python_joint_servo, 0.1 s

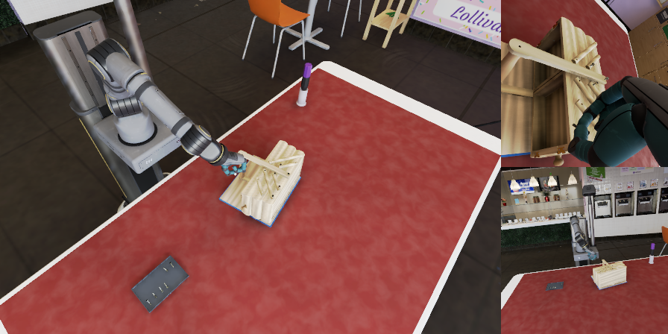R joints 26 24 28 97 27 45 -80, 523 72 199, 3 -5 -100, 48 88 -3, 0, tips 15 34 90, 16 44 91, 5 36 58. Torso joints 515. Base. Camera 923 -312 946, -41 46 -79, 74 67 1
arm.servo_j([0.448, 0.413, 0.494, 1.690, 0.466, 0.791, -1.391])
arm.gripper.move(0.000)
arm.move_thumb(0.015, 0.034, 0.090)
arm.move_index(0.016, 0.044, 0.091)
arm.move_middle(0.005, 0.036, 0.058)
torso.move(0.515)
base.move(0.000, 0.000, 0.000)

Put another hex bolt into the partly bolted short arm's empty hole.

arm.servo_j([0.372, 0.391, 0.480, 1.708, 0.434, 0.673, -1.294])
arm.move_thumb(0.015, 0.035, 0.089)
arm.move_index(0.016, 0.042, 0.091)
